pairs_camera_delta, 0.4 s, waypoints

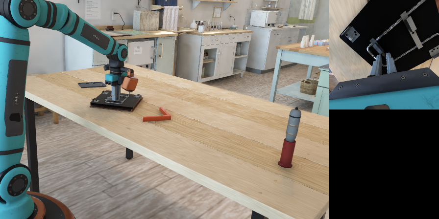R -238 -58 1641, -7 94 33, 56 -24 80, 14. Base. Camera 1297, 7 -94 -32

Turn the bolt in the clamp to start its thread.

position x=+2 y=-2 z=+6 rotation rx=+2.9 ry=-42.9 rz=-14.6 | base forward=+0 left=+0 turn_left=+0.0
